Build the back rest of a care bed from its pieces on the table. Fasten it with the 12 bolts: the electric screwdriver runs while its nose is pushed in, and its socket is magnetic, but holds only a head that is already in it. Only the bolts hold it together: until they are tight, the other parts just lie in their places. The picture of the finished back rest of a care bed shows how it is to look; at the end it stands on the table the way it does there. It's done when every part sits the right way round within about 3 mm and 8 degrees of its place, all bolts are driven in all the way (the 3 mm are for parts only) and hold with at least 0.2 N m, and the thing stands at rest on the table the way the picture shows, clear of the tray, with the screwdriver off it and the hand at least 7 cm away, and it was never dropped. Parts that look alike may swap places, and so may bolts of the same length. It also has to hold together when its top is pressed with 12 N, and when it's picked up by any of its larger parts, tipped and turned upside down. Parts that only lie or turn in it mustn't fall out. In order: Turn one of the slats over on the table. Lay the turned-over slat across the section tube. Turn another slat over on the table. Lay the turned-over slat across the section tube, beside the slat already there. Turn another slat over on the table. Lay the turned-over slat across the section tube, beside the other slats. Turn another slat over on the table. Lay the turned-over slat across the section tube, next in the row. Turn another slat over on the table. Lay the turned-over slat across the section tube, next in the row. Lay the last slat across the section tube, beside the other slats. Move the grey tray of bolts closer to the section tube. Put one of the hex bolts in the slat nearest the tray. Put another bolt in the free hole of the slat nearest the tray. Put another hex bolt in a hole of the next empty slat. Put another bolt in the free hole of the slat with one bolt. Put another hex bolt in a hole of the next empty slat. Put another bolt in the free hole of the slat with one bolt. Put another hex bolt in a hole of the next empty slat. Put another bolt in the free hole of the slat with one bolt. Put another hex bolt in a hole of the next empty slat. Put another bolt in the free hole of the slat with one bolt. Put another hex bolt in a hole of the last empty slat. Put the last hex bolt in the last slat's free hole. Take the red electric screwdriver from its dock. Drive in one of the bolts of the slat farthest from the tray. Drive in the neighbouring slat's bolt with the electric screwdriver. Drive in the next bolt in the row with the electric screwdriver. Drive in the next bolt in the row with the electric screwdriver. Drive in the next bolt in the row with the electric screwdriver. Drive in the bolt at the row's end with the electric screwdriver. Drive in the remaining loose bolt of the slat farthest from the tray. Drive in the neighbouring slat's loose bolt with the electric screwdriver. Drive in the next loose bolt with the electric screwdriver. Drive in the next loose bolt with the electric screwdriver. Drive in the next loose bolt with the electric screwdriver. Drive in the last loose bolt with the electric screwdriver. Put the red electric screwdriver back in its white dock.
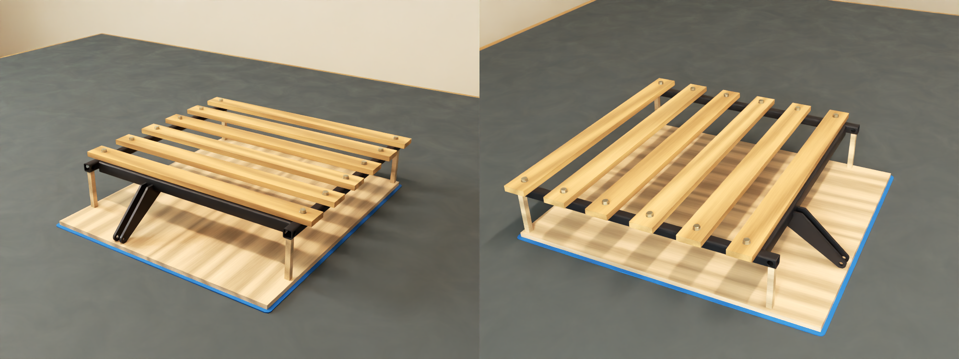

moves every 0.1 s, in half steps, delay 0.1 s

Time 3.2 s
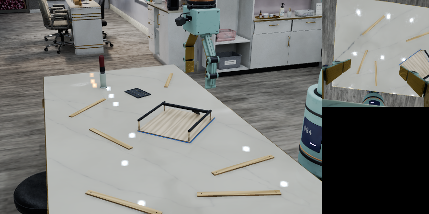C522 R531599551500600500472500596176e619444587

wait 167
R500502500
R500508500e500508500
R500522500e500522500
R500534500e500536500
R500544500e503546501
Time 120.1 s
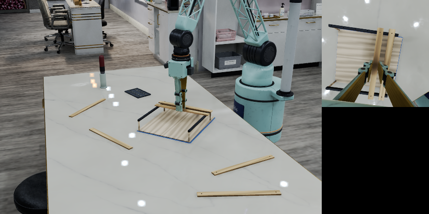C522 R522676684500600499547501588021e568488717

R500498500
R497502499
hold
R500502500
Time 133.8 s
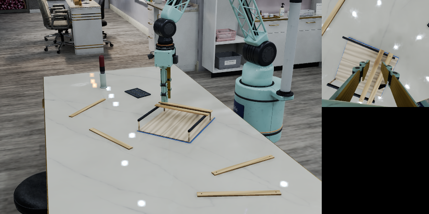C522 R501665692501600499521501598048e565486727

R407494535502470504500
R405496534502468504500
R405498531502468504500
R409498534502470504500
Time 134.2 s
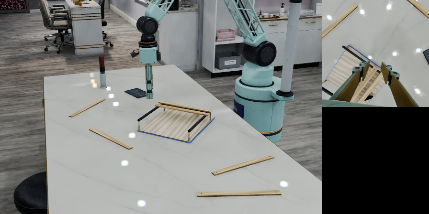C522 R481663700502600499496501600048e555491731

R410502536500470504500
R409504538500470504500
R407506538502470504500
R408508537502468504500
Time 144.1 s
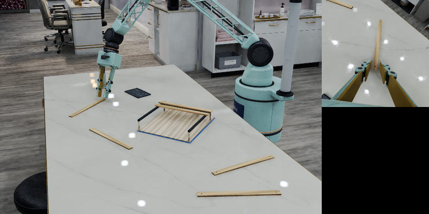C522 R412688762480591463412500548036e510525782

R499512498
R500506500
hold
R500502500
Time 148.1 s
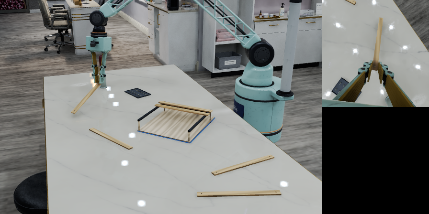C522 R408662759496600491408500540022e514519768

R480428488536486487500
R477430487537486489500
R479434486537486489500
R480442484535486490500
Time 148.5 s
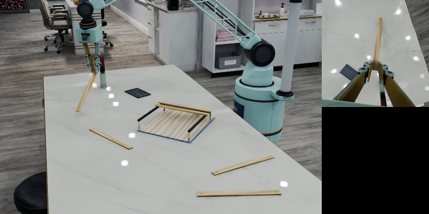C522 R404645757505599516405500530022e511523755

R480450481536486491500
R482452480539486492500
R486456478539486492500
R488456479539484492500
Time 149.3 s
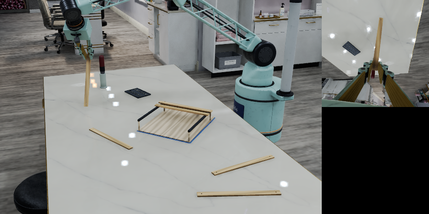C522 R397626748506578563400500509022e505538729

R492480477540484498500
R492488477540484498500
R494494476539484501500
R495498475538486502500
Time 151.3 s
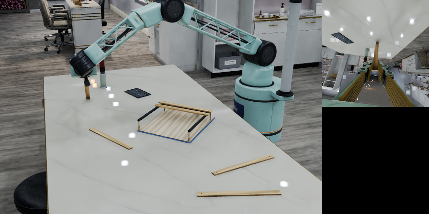C522 R399644716482543589402500480022e507558693

R508530464457500492500
R509532466457500492500
R507536467457500492500
R506536469457500492500
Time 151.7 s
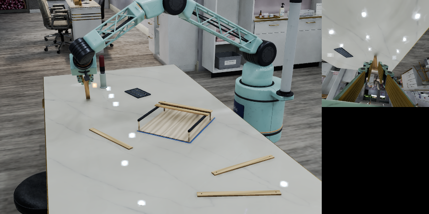C522 R401651708485566574402500481022e509550697

R505540472456500490500
R504546475456500490500
R503550473455500493500
R503552473455500493500
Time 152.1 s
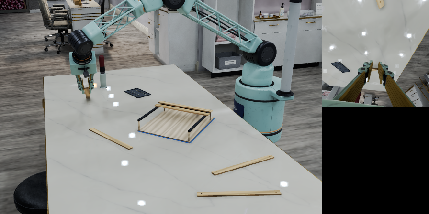C522 R402660702490585552402501481022e509545704

R504556477457500492500
R502562483457500492500
R501562486458500494500
R501560490460500494500
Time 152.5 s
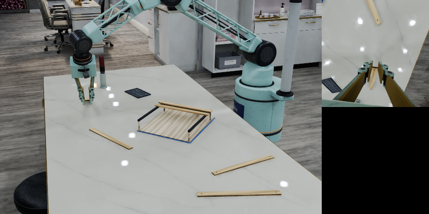C522 R403674697495596527402501480022e507543713

R501554493467500493500
R498544496473500497500
R499536498480500497500
R502530499486500499500
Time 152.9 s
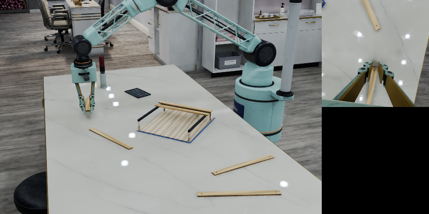C522 R403685696499600508402500480022e503544721

R502526499490500499500
R501520502493500499500
R498514501495500498500
R498508501
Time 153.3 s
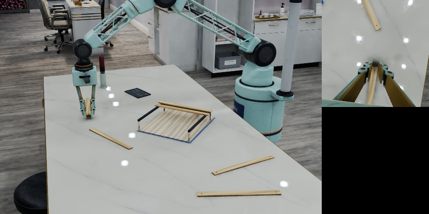C522 R403690696500600502402500480022e501546724

R498502501497500499500
hold
R500500500498500501500
hold
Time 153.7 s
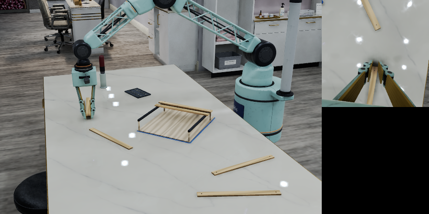C522 R403691696500600500402500480022e500547725

hold
hold
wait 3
R500500500500500500526
hold
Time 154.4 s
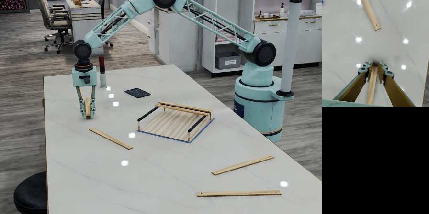C522 R403691696500600500402500480022e500546725

hold
hold
hold
R500494500
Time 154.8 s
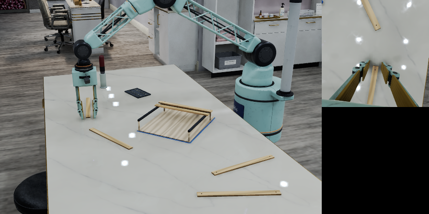C522 R403691696500600500402500480048e500546725

R501486502
R498474513
R493462529
R487458551
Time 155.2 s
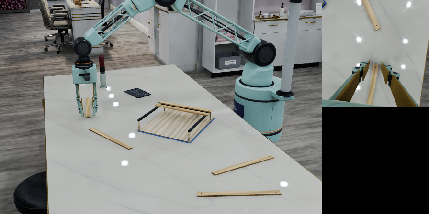C522 R403687698500600500402500480048e501544726

R483458569
R480466584
R479472591
R479488591
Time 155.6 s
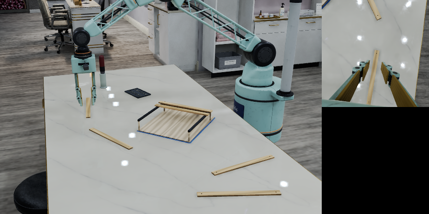C522 R399678714500600499402500480048e502540735

R483500585
R486508562
R493510541
R497508520
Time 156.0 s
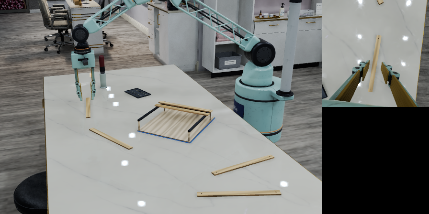C522 R395678730500600499402500480048e500540745

hold
hold
hold
hold
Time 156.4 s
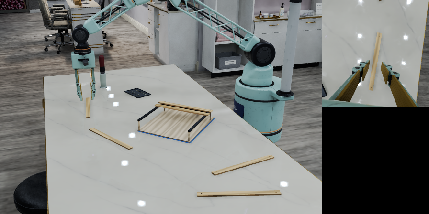C522 R395679732500600500402500480048e499540747

hold
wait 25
R500502500500500500490
R499510503
R500522504500502500500
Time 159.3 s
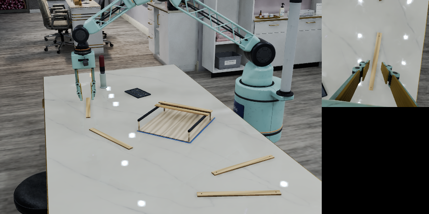C522 R395679732500600500402500480046e499541746

R501538506
R503546505
R502544504501502502500
R502534504
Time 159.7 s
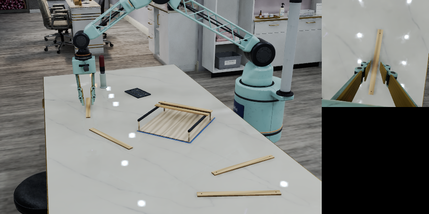C522 R396688733500600500402500481038e497544747

R501522502
R500510500
hold
hold
hold
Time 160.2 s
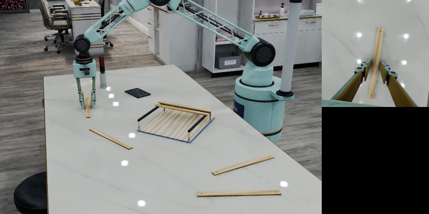C522 R396692733500600500402500482038e496546746

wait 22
R500502500500500500472
hold
hold
hold
hold
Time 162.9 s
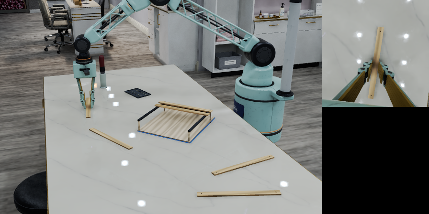C522 R396692733500600500402500482022e496546746

hold
R498496501
R500490500
R508478498500498500500
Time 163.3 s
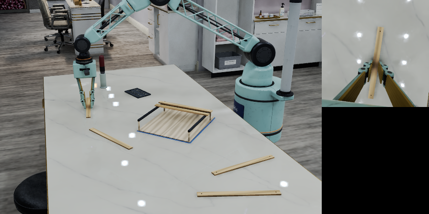C522 R396692733500600500402500482021e496546746

R521464493500494500500
R541454482500490500500
R563448470501486497500
R579450461501484497500
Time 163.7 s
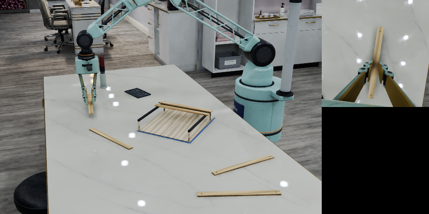C522 R400685731499600500403499478021e501538746

R583460459501482497500
R584468458500480496500
R587474455501482493500
R589474454499482494500
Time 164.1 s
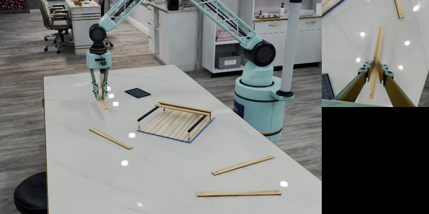C522 R418675722497600500407498464021e514522741

R589476458500480496500
R591476462500480496500
R593478458500482496500
R591480455500482496500
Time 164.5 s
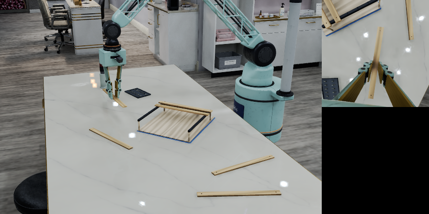C522 R438670713497600500413498451021e528510736

R592482452499482494500
R592484452501482493500
R595484453500480496500
R594486451500480496500
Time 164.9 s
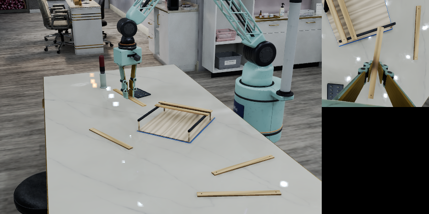C522 R459666702498600501420499439021e541500731

R592490452500482496500
R590496453499482494500
R593498454499480494500
R594502455500480496500
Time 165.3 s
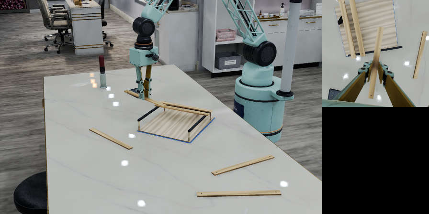C522 R479664691498600501430499428021e554493726

R592504456498482496500
R592508456498482496500
R592516456499482494500
R587524459499482494500
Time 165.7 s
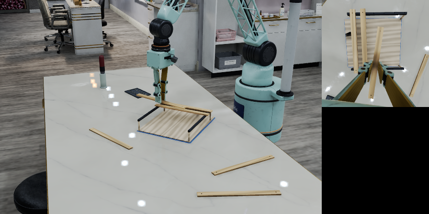C522 R500665682498600501442499419021e565488721

R578532467498484496500
R557534475498488496500
R531528485498492496500
R512520493
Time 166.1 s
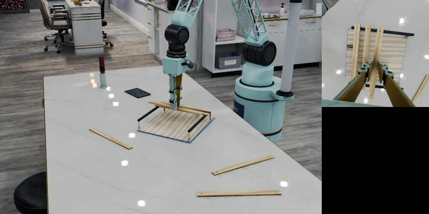C522 R516671674498600501451500413021e570488714

hold
hold
hold
hold
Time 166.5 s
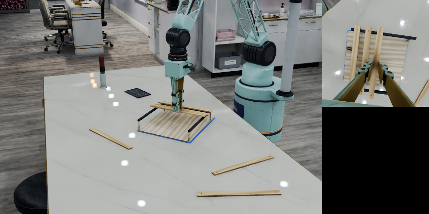C522 R518673673500600500453500412021e568489713

R500500500
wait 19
R500504500
R500508500
R499512498
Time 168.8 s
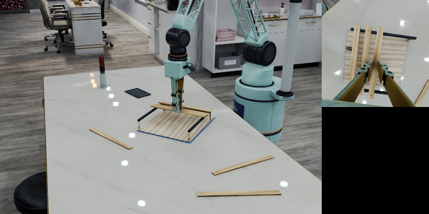C522 R518674673500600500453500412021e568490713

R497510499
R498510501
R500508500
R500506500
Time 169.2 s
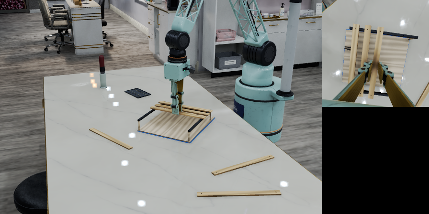C522 R517676673500600500453500412021e567491712

hold
R500502500
hold
hold
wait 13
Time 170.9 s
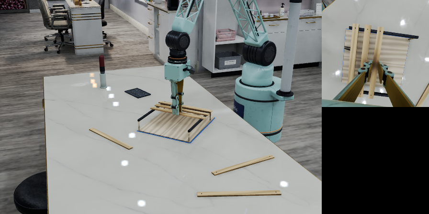C522 R517676673499600500453500412021e566491711

hold
hold
hold
hold
hold
hold
hold
hold
R498502501
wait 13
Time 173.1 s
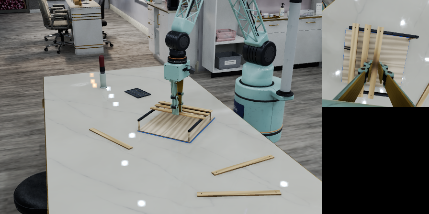C522 R517677673500600500453500412021e566491711

hold
hold
hold
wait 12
R500500500500500500514
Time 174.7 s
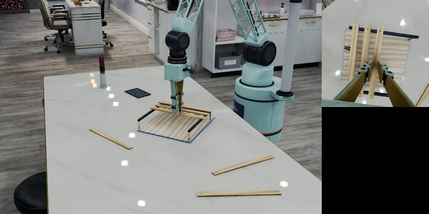C522 R517677673500600500453500412021e566491711

R500500500500500500511
hold
hold
hold
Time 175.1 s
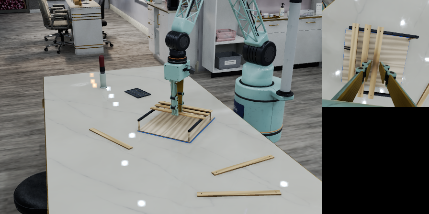C522 R517677673500600500453500412033e566491711

R501494497
R499486494500498500500
R498474480500494500500
R497466461500492500500
R500462438500486500500
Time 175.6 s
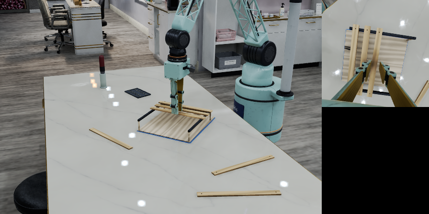C522 R517673671499600500455500411033e568490712

R504464420500482500515
R514470413499480498500
R523476412499478498500
R529484411499478498500
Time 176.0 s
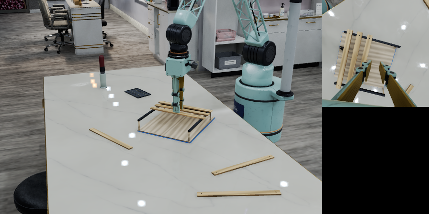C522 R518665655499600501466500406037e573490707

R535490410497480499500
R539496408497480499500
R544498410497480499500
R547504411497480499500
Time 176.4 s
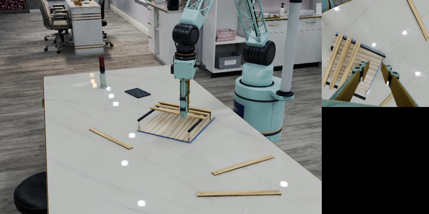C522 R526662635499600502482501402048e578492697

R550506416496478497500
R552506419496478497500
R555506422495480498500
R558510423495480498500
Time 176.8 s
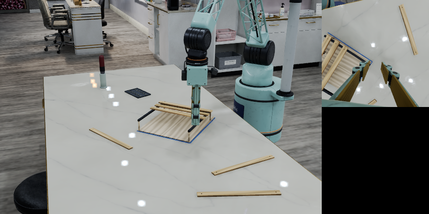C522 R536663616499600502498502400048e583496686

R558514423497480499500
R559516424497480499500
R561520423496480497500
R561520428496480497500
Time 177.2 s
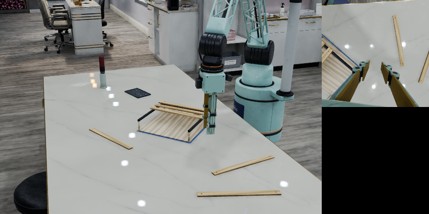C522 R549666599499600502514502401048e589501675

R563524431496480497500
R566528437497478499500
R569534444497478499500
R573538453496480497500
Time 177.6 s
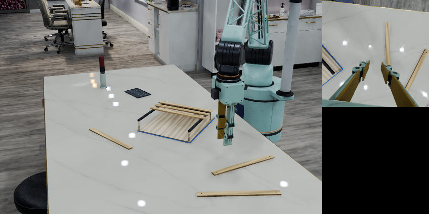C522 R563671583499600502529502404048e596507664

R570536466496482497500
R555530479495486498500
R538518491496492497500
R520508498
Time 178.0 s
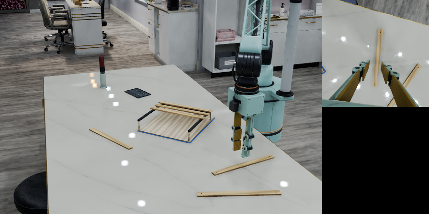C522 R578679575499600501542501409048e603512656

R506504499499498498500
hold
hold
hold
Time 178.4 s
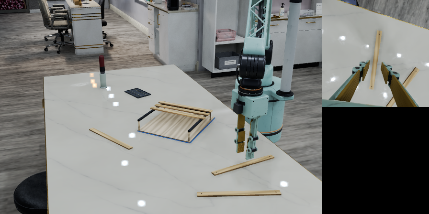C522 R581680574499600501544501410048e604512655

hold
hold
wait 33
R494498501498504501500
R480492502498508501500
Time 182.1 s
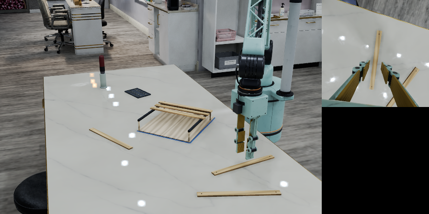C522 R580680575500600500544500410048e603512655

R457484505499516503500
R433476514499524503500
R418472525499530503500
R411472533498532505500
